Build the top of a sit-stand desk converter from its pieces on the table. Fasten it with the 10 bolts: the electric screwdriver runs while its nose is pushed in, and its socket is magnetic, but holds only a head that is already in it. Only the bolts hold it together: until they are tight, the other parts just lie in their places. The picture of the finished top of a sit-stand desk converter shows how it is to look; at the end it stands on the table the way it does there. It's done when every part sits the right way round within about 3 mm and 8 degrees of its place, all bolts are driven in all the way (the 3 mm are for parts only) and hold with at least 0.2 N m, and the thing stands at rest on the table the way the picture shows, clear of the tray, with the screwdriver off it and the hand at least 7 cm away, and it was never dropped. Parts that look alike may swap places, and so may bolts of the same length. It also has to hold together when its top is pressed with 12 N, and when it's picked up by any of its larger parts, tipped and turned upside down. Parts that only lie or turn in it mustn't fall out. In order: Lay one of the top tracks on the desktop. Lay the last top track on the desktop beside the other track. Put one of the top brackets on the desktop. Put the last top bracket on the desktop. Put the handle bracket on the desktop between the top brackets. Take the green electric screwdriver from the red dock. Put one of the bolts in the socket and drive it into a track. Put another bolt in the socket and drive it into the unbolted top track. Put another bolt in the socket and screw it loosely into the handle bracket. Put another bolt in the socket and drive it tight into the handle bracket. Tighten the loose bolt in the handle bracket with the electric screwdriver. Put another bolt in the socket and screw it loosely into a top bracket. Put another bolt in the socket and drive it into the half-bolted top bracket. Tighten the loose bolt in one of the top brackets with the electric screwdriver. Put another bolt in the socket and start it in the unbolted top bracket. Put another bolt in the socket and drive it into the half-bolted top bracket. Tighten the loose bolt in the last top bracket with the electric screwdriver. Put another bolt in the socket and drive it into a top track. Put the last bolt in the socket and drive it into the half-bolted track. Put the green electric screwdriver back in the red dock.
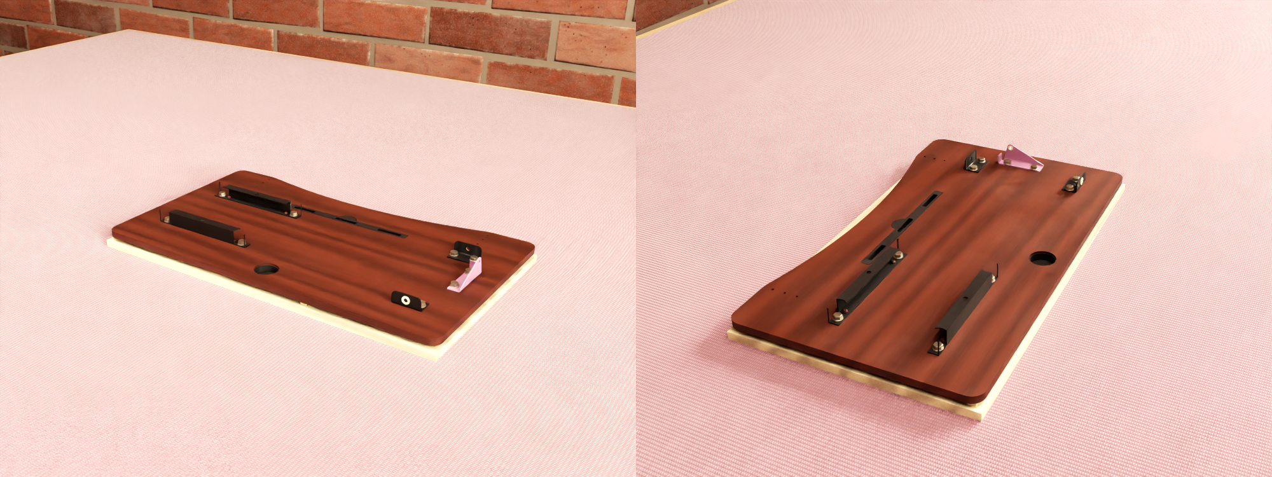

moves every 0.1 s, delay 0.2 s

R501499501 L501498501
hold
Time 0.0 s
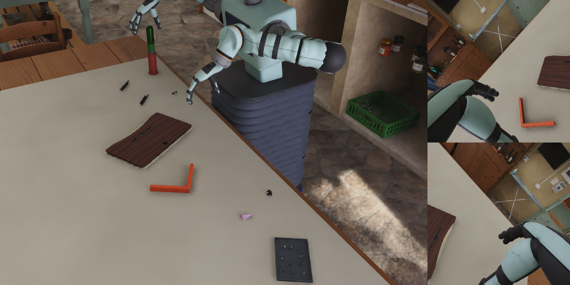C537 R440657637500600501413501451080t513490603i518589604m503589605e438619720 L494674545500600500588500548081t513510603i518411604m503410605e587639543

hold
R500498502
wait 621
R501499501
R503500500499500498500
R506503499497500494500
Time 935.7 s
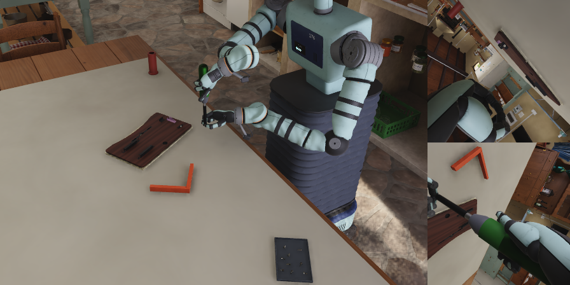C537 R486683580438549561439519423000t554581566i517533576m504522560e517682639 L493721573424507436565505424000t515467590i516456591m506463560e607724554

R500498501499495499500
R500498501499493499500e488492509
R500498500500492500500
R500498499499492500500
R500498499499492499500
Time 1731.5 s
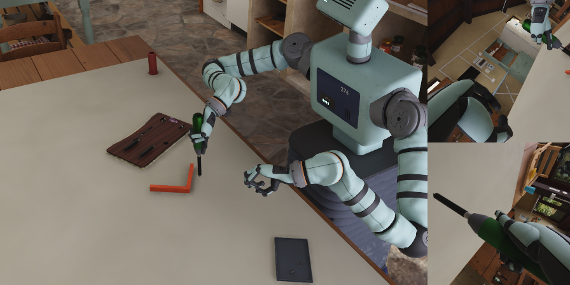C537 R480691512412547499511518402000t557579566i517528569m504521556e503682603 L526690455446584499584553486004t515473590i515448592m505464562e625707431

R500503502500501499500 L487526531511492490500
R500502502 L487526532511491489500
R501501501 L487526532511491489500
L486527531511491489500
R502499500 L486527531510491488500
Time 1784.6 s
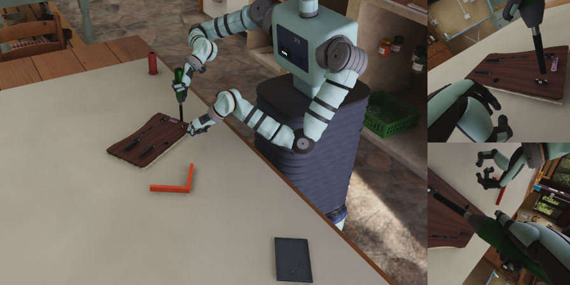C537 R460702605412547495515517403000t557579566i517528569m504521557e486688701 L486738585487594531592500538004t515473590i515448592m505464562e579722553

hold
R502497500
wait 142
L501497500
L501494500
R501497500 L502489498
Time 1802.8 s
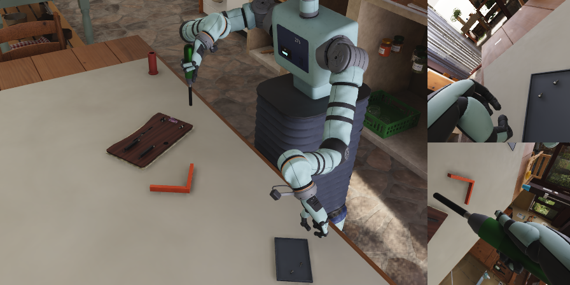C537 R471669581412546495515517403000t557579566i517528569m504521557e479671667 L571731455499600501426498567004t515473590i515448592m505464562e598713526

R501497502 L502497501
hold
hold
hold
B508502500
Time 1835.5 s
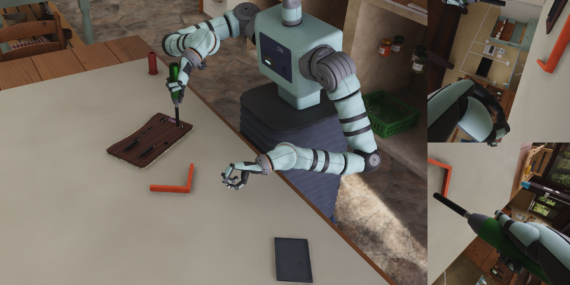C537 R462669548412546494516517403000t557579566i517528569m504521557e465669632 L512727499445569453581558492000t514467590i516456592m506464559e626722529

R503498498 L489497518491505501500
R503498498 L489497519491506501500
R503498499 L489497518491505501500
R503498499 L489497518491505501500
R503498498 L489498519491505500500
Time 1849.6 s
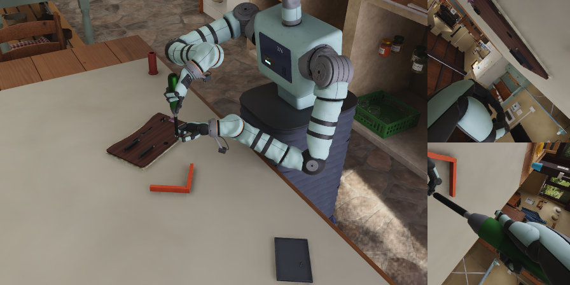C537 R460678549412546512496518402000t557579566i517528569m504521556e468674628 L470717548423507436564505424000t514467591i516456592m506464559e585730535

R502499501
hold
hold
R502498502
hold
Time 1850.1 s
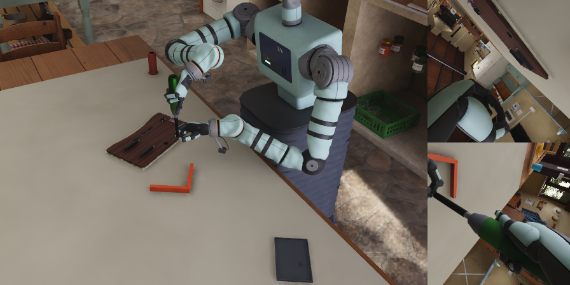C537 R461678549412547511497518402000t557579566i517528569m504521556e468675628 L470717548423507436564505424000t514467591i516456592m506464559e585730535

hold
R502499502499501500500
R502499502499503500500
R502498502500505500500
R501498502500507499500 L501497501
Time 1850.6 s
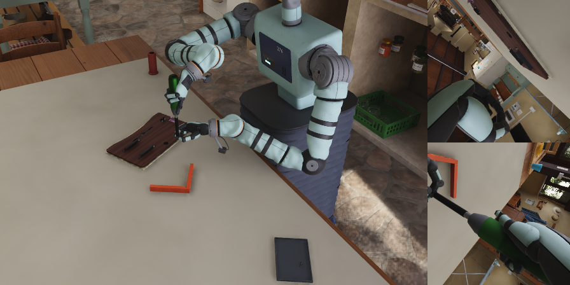C537 R461679549412547511496517402000t557579566i517528569m504521556e468675628 L470718548423507436564505424000t514467591i516456592m506464559e585730535

R501498503500507499500
R502499503500507500500
R502499503500507500500
R502499502500507500500
R501498502500507500500
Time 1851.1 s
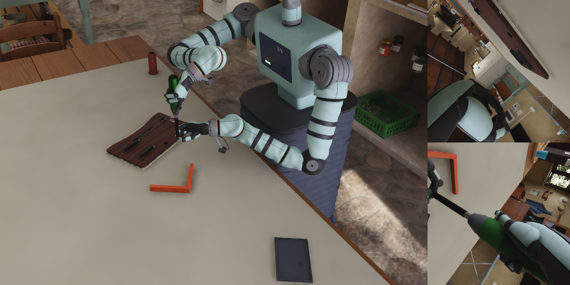C537 R461679551414547522485517403000t557579566i517528569m504521556e471677624 L470717548423507436564505424000t515467591i516456592m506464559e585730535

R501498503500506499500
R502498503500505499500
R502498502499505500500
R502498502499504500500
hold
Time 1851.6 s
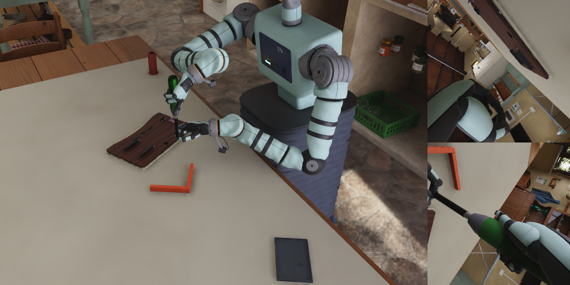C537 R461679552418547532473518405000t557579566i517528569m504521556e474679620 L470717548423507436564505424000t514467591i516456592m506464559e585730535

R501499501
hold
hold
hold
hold
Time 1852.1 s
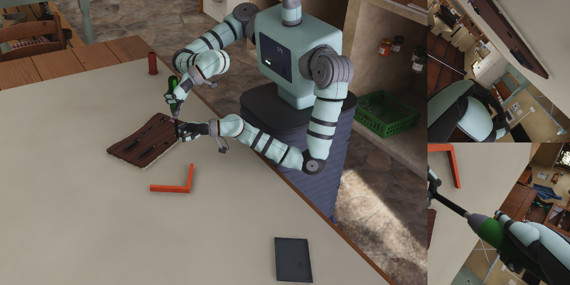C537 R461680552419547535470517406000t557579566i517528569m504521556e475680619 L470717548423507436564505424000t515467591i516456592m506464559e585730535

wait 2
R501497501
R501496501
R501495501
R502494501
R502493502
R501492502
R501492502
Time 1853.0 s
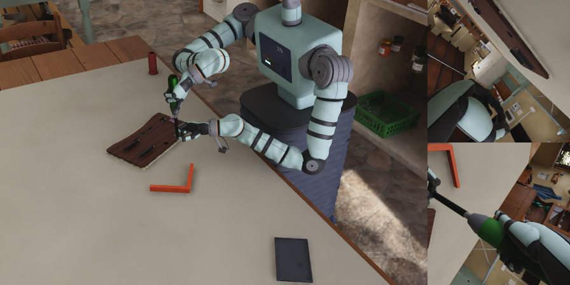C537 R461678552419546535470517406000t557579566i517528569m504521556e475680619 L470717548423507436564505424000t514467591i516456592m506464559e585730535

R502492502 L500499501
R502492502
R502493501
R501494501
hold
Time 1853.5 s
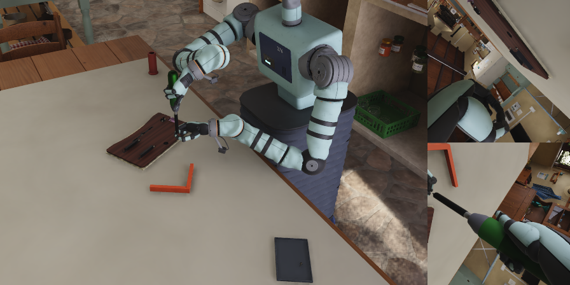C537 R461675552419547535470517406000t557579566i517528569m504521556e475680618 L470717548423507436564505424000t514466590i516457592m506464559e585730535

hold
hold
hold
hold
hold
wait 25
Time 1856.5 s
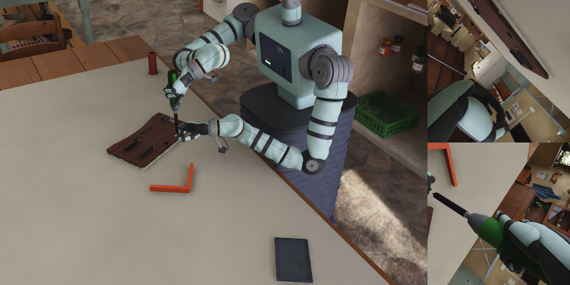C537 R461675552419547535470517406000t557579566i517528569m504521556e476679618 L470717548423507436564505424000t514466590i516457592m506464559e585730535

hold
hold
hold
hold
hold
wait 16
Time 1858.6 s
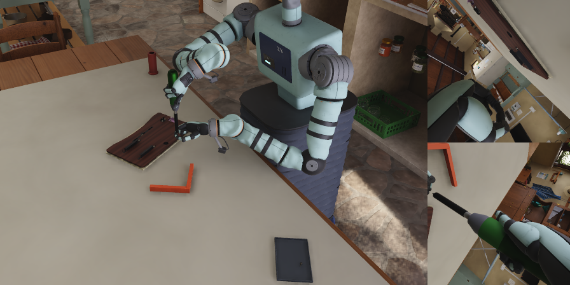C537 R461675552419547535470517406000t557579566i517528569m504521556e476679618 L470717548423507436564505424000t514466590i516457592m506464559e585730535

hold
hold
hold
hold
hold
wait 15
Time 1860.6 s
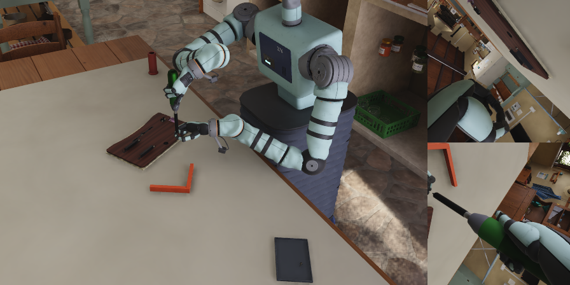C537 R461675552419547535470517406000t557579566i517528569m504521556e476679618 L470717548423507436564505424000t514466590i516457592m506464559e585730535

hold
hold
hold
hold
hold
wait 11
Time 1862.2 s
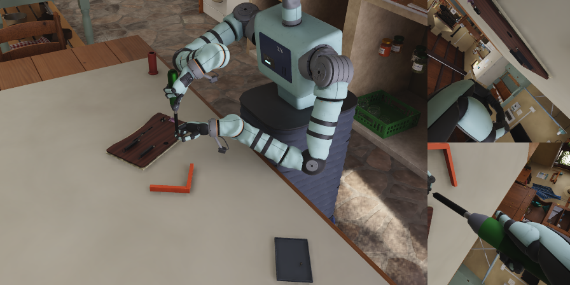C537 R461675552419547535470517406000t557579566i517528569m504521556e476679618 L470717548423507436564505424000t514466590i516457592m506464559e585730535

hold
hold
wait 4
L504498501i500501499
L510496502t501502500i500497500m500500501
R501497501 L516494503501500500500t500506500i499493500m500500502
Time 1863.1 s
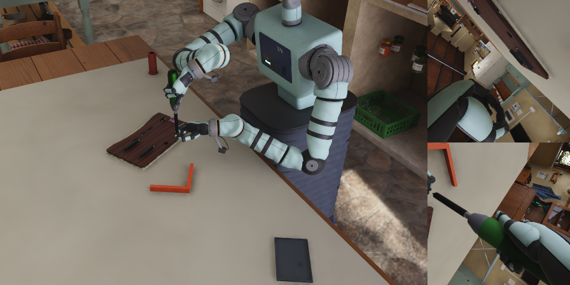C537 R461675552419547535470517406000t557579566i517528569m504521556e476679618 L470717548423507436564505424000t514466590i516457592m506464559e585730535

R499497502500499499500 L519494503503500500500t500507500i499492500
R497497503e493492506 L517495502506500499500t500505500m499500502
R495498503500498500500 L512496501510499498500
R492499503500497500500 L504498500514499498500
R488501505499497499500 L496502498516499497500
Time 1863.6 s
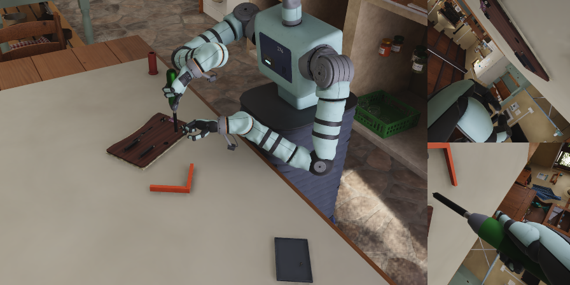C537 R460674553418547534471518406000t557579566i517528569m504521556e474678619 L479716549424513437564510424003t514472590i515449591m505464562e591731535

R484502506499496499500 L491504497518499497500
R481504506500495500500 L489504496518498497500
R478506507500495500500 L489503496518497496500
R475508508499494499500 L490503496518497496500
R473510509499494499500 L490503496517497496500
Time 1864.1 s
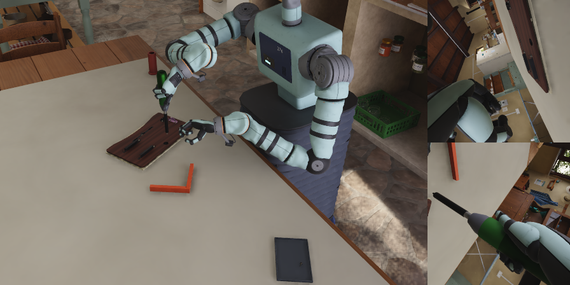C537 R451677554416546528478518404000t557579566i517528569m504521556e468675627 L475718547427537443568530433004t515473590i515448591m505464562e589731537

R471511510500493500500 L490503496517496496500e486499503
R469512510500493500500 L490503496517495496500e485497499
R469513510500493499500 L490504496517495495500e484496495
R470513510499493499500 L490503496517494495500e483494491
R470513510499493500500 L490503495517494495500e483493490
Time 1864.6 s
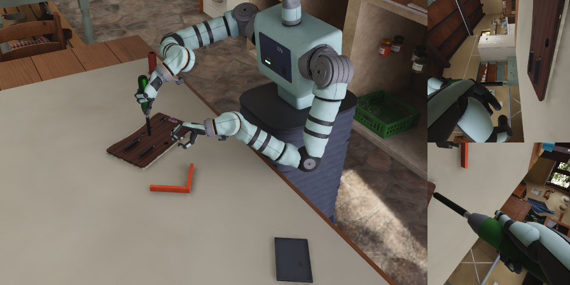C537 R434684558413547518489518402000t557579566i517528569m504521556e463674642 L469722545435560454575544451004t515473590i515448591m505464562e582731540

R472512510500494500500 L489503495516494495500e483493493
R475513509500494499500 L490503495516493494500e483493494
R477512507499495499500 L490503495516493494500e483493495
R480511506499496500500 L490504495515493494500e482492494
R485511505500496500500 L490504495515492493500e482491494
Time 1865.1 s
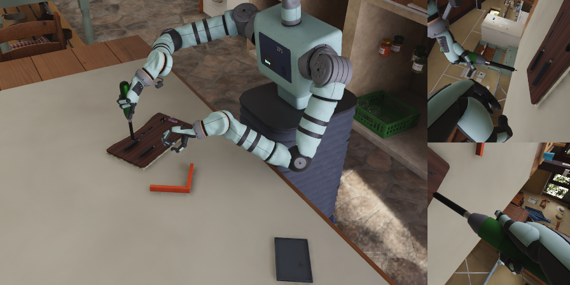C537 R418693563412547508501518402000t557579566i517528569m504521556e461675653 L463725543447579469585547476004t515473590i515448591m505464562e573728536

R489510504500497499500 L490504494515492493500e482490494
R492508503500498499500 L490503495515492493500e482489494
R495506502500498500500 L490503494514492492500e481488493
R498504502 L489504494514492492500e480487493
R500503501 L489504495514491491500e479485493
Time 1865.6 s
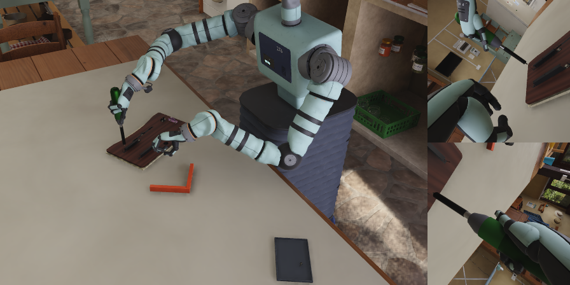C537 R410699564412547503506518402000t557579566i517528569m504521556e461676657 L457729541462592488592538502004t515473590i515448591m505464562e564723533

R501502500 L489504495513491491500e479484493
R501500500 L489504495512491491500e479482493
R501499501 L490504494512491490500
L491505494511491490500e480485501
R502498500 L492507496510493492500e483486498
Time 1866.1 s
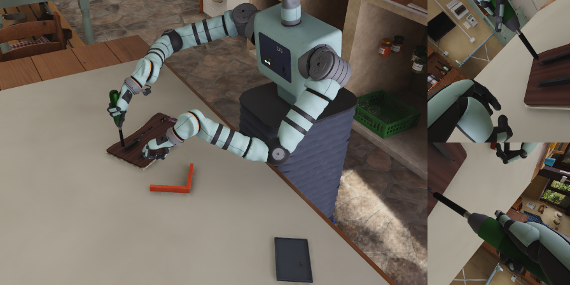C537 R409702565412547502507517402000t557579566i517528569m504521556e461677657 L450733538480598507595518525004t515473590i515448591m505464562e553715529

L494507496508494494500
L497507497505496496500e491491498
L499506499502498498500
L501503500
hold
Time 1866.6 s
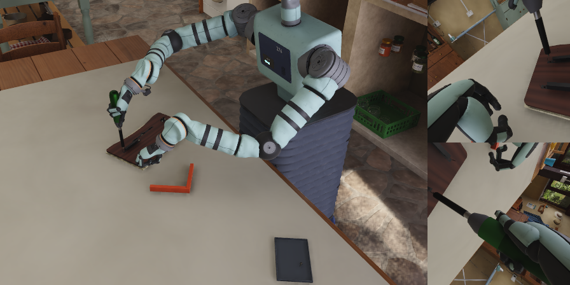C537 R409702565412547502507517402000t557579566i517528569m504521556e461677657 L447737536491597521593501537004t515473590i515448591m505464562e546709529

L501499500
hold
hold
hold
hold
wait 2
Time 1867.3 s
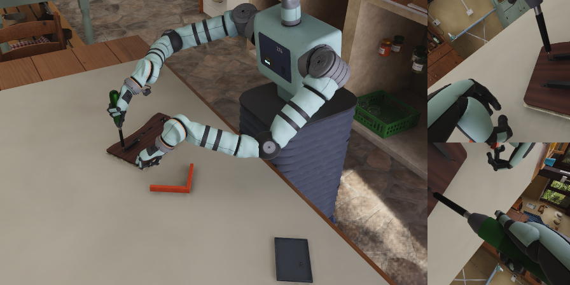C537 R409702565412547502507517402000t557579566i517528569m504521556e461677657 L446739536491597520593501537004t515473590i515448591m505464562e545708529

hold
hold
hold
hold
hold
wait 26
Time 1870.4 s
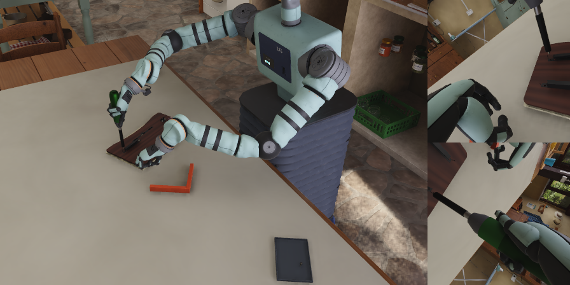C537 R409702565412547502507517402000t557579566i517528569m504521556e461677657 L446739536491597520593501537004t515473590i515448591m505464562e545708529

hold
hold
hold
hold
hold
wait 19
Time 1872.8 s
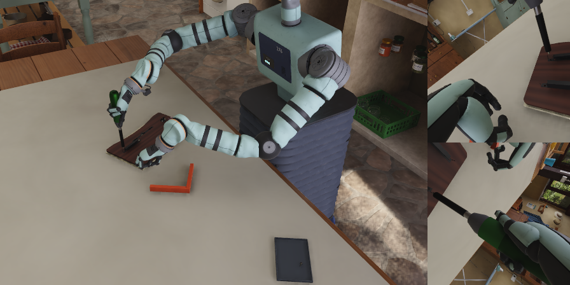C537 R409702565412547502507517402000t557579566i517528569m504521556e461677657 L446739536491597520593501537004t515473590i515448591m505464562e545708529

hold
hold
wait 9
R504501499
R505505498
R504504498
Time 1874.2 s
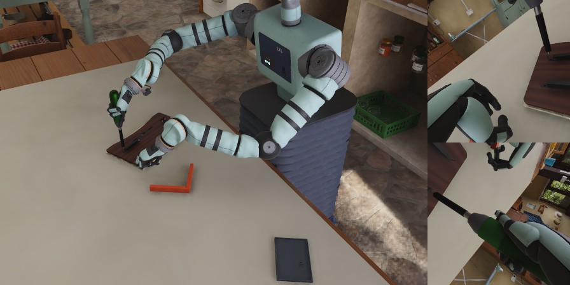C537 R409702565412547502507517402000t557579566i517528569m504521556e461677657 L446739536491597520593501537004t515473590i515448591m505464562e545708529

R503502499
R502500500
hold
hold
hold
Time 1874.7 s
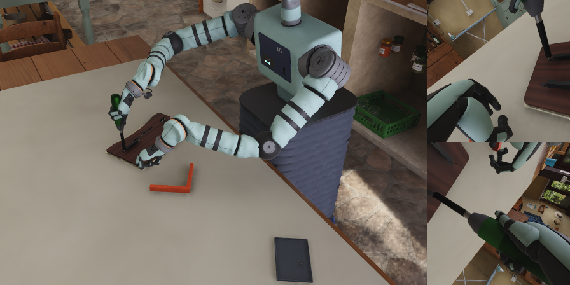C537 R410705564412547502507517402000t557579566i517528569m504521556e462679657 L446739536491597520593501537004t515473590i515448591m505464562e545708529

hold
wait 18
R502498500
R502499500
hold
R502499501
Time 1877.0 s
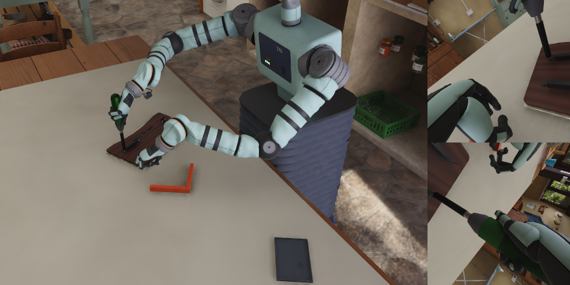C537 R410705564412547502507517402000t557579566i517528569m504521556e462679657 L446739536491597520593501537004t515473590i515448591m505464562e545708529

hold
R501498502
R501498502
R501498502
hold
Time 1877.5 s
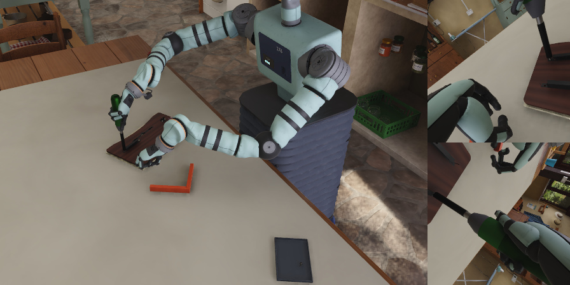C537 R410706564412547502507517402000t557579566i517528569m504521556e462679657 L446739536491597520593501537004t515473590i515448591m505464562e545708529

R502498501
R502498500
R501498499
hold
R502498501
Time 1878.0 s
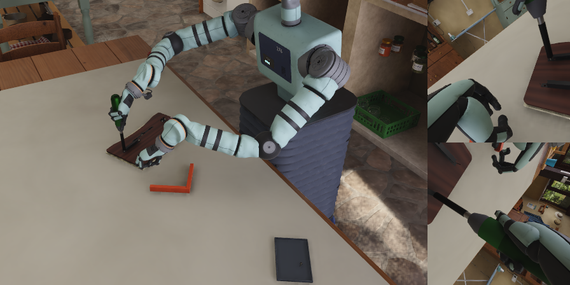C537 R410706565412547502507517402000t557579566i517528569m504521556e462679657 L446739536491597520593501537004t515473590i515448591m505464562e545708529

hold
R501498500
hold
R503498500
hold
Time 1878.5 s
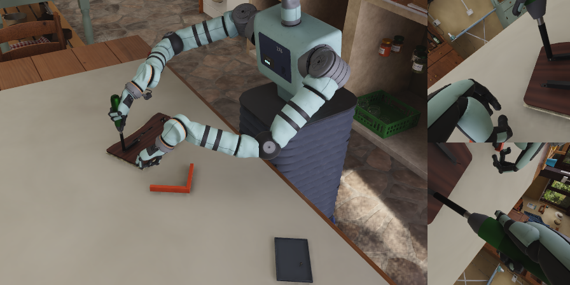C537 R409706565412547502507517402000t557579566i517528569m504521556e462680657 L446738536491597520593501537004t515473590i515448591m505464562e545708529

R501497501
R500497501
R502498500
hold
hold
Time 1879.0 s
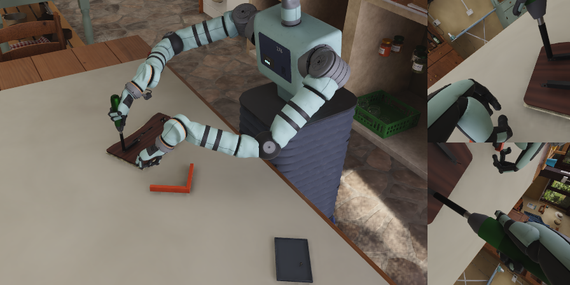C537 R409706565412547502507517402000t557579566i517528569m504521556e462680657 L446739536491597520593501537004t515473590i515448591m505464562e545708529

hold
R502498501
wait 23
R503497499
R504497499
hold
R502499500
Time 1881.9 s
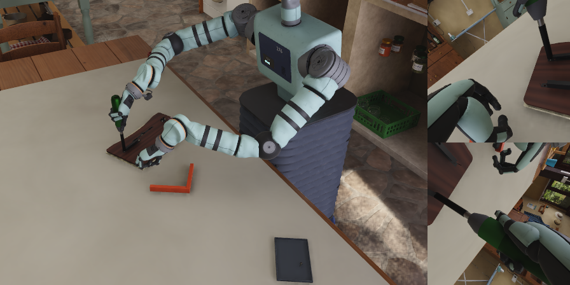C537 R410707564412547502507517402000t557579566i517528569m504521556e462680657 L446739536491597520593501537004t515473590i515448591m505464562e545708529

hold
R501499500
hold
R502499501
hold
hold
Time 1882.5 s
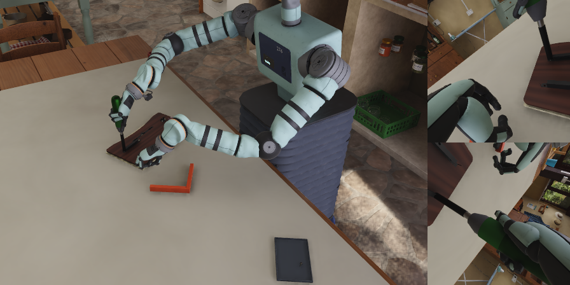C537 R410707564412547502507518402000t557579566i517528569m504521556e462680657 L446738536491597520593501537004t515473590i515448591m505464562e545708529

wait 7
Ri500498494
hold
R501498500
R500497501
R500497502
hold
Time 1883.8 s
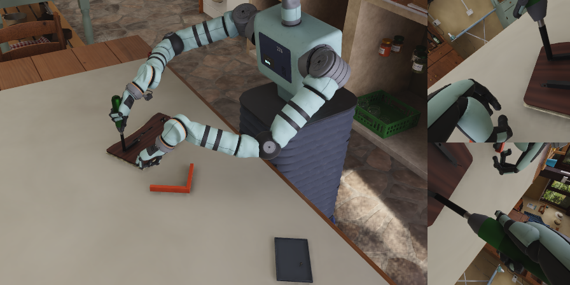C537 R410707564412547502507517402000t556579566i517528569m504521556e462680657 L446738536491597520593501537004t515473590i515448591m505464562e545708529

R502497499
R503497499
R502498501
R501498502
R501498500
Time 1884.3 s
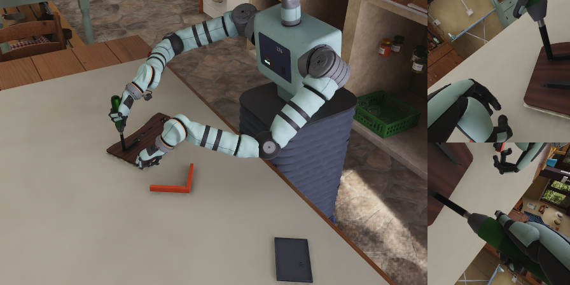C537 R410707565412547502507517402000t557579566i517528569m504521556e462680657 L446738536491597520593501537004t515473590i515448591m505464562e545708529

R502498499
R503498500
R502498502
R500498501
R500498499
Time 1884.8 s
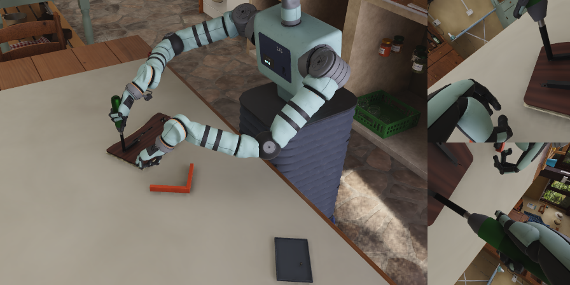C537 R410707565412547502507517402000t556579566i517528569m504521556e462680657 L446738536491597520593501537004t515473590i515448591m505464562e545708529

R502498500
R503498501
R501498501
R500498501
hold
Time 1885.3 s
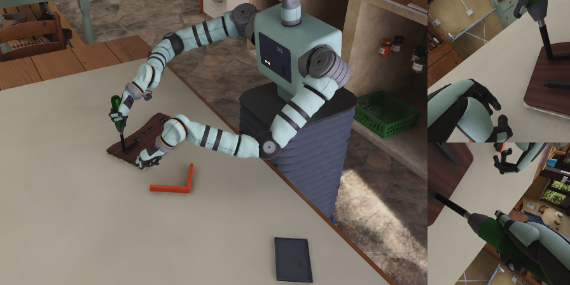C537 R410707565412547502507517402000t556579566i517528569m504521556e462680658 L446739536491597520593501537004t515473590i515448591m505464562e545708529

R502499500
hold
hold
hold
hold
hold
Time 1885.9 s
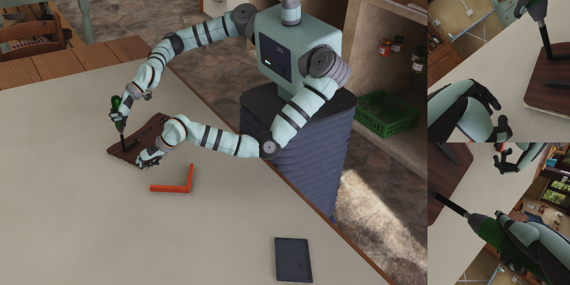C537 R410707565412547502507517402000t556579566i517528569m504521556e462680657 L446738536491597520593501537004t515473590i515448591m505464562e545708529

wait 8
R501501500
R501502500
hold
R501501501
hold
R501501501
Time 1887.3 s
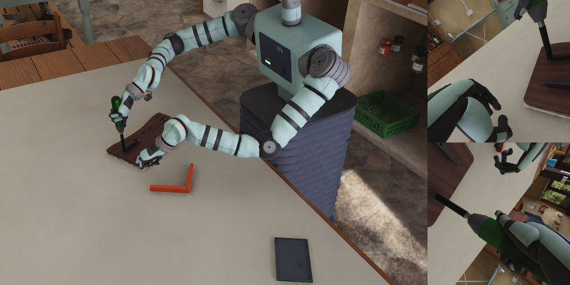C537 R410708565412548502507517402000t556579566i517528568m504521556e462680657 L447738536491597520593501537004t515473590i515448591m505464562e545708529

hold
R501501501
hold
R500501500
R500502500
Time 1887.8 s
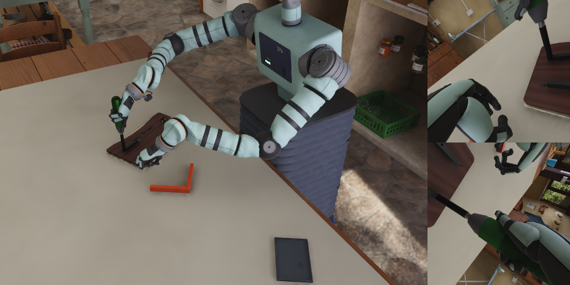C537 R410708565412548502507517402000t556579566i517528568m504521556e462681657 L447738536491597520593501537004t515473590i515448591m505464562e545708529

hold
hold
hold
hold
hold
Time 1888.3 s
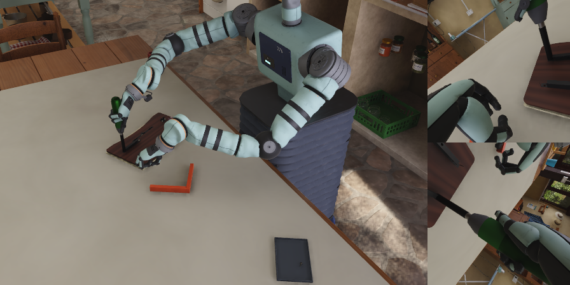C537 R410708565412548502507517402000t556579566i517528568m504521556e462681657 L447738536491597520593501537004t515473590i515448591m505464562e545708529

R501501501
hold
R500501501
hold
hold
